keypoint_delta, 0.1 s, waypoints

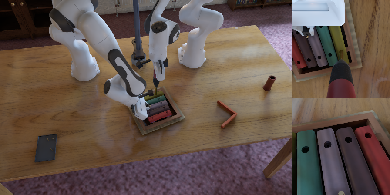R 7 1082 839, 70 70 12, 17 0 -99, 2. L 57 918 940, 0 100 0, -16 0 99, 35. Camera 1137, 0 77 64, 100 0 0

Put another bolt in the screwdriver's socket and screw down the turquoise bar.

R500502500501500496499500505 L500465500501499491498499510
